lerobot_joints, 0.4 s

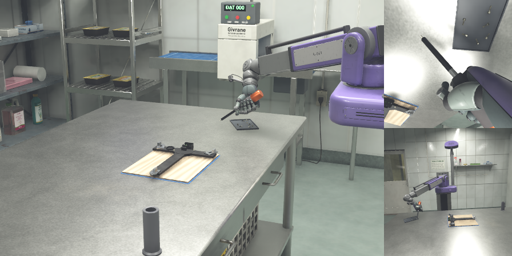R joints 38 75 190 30 -108 61, 555 -222 106, 3 99 -16, -23 -15 -96, 0, tips 37 65 102, 19 31 73, 5 28 74, -8 25 70, -21 27 69. Torso joints 684. Base. Camera -70 1789 652, 37 -89 -28, -92 -38 -1
{"j1.pos": 38.3, "j2.pos": 74.8, "j3.pos": 189.7, "j4.pos": 30.2, "j5.pos": -107.9, "j6.pos": 61.4, "grip.pos": 0, "thumb_x.pos": 36.5, "thumb_y.pos": 65.3, "thumb_z.pos": 101.8, "index_x.pos": 19.2, "index_y.pos": 31.4, "index_z.pos": 73.5, "middle_x.pos": 5.5, "middle_y.pos": 28.5, "middle_z.pos": 73.9, "ring_x.pos": -8.3, "ring_y.pos": 25.5, "ring_z.pos": 70.1, "little_x.pos": -21.0, "little_y.pos": 27.0, "little_z.pos": 69.2, "t1.pos": 684.4, "forward.pos": 0.0, "left.pos": 0.0, "turn_left.pos": 0.0}

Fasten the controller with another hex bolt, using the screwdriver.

{"j1.pos": 30.3, "j2.pos": 75.8, "j3.pos": 150.3, "j4.pos": 35.7, "j5.pos": -105.2, "j6.pos": 79.9, "grip.pos": 0, "thumb_x.pos": 34.9, "thumb_y.pos": 68.3, "thumb_z.pos": 100.3, "index_x.pos": 19.7, "index_y.pos": 30.6, "index_z.pos": 69.5, "middle_x.pos": 5.5, "middle_y.pos": 28.2, "middle_z.pos": 72.8, "ring_x.pos": -8.3, "ring_y.pos": 28.4, "ring_z.pos": 53.0, "little_x.pos": -17.4, "little_y.pos": 27.9, "little_z.pos": 50.6, "t1.pos": 684.5, "forward.pos": -0.1, "left.pos": 0.0, "turn_left.pos": 0.0}
